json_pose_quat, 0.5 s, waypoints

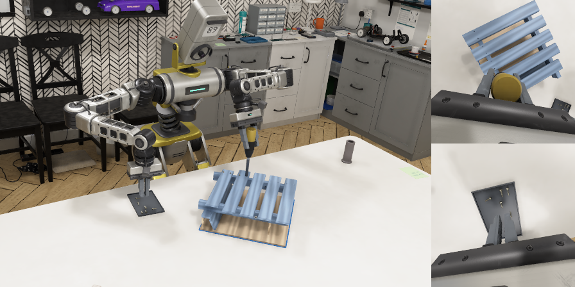R 365 -379 57, 0 0 -100, -18 -98 0, 8. L 499 -21 227, 44 1 -90, 0 -100 -1, 36. Base. Camera 1645 -1066 944, -72 55 -42, 58 81 7
{"right": {"position": [0.365, -0.379, 0.057], "rotation": [0.001, -0.996, 0.091, 0.002], "gripper": 0.008}, "left": {"position": [0.499, -0.021, 0.227], "rotation": [0.003, -0.974, 0.000, -0.226], "gripper": 0.036}, "base": [0.000, 0.000, 0.000]}

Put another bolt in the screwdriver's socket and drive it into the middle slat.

{"right": {"rotation": [0.002, -0.996, 0.090, 0.002], "gripper": 0.009}, "left": {"position": [0.500, -0.022, 0.219], "rotation": [0.002, -0.975, 0.001, -0.223], "gripper": 0.026}}
